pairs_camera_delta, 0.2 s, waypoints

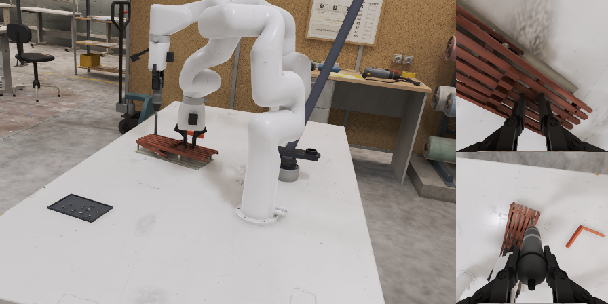R -270 -269 1595, -10 94 33, 10 -32 94, 35. L -145 -42 1575, -11 93 35, 98 3 21, 20. Camera 593, 10 -93 -35

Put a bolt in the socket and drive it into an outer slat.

R: position x=-1 y=+6 z=+2 rotation rx=+0.0 ry=-0.1 rz=+0.0 grip=-15 | L: position x=+1 y=+8 z=+0 rotation rx=-0.4 ry=+0.0 rz=-0.2 grip=-1
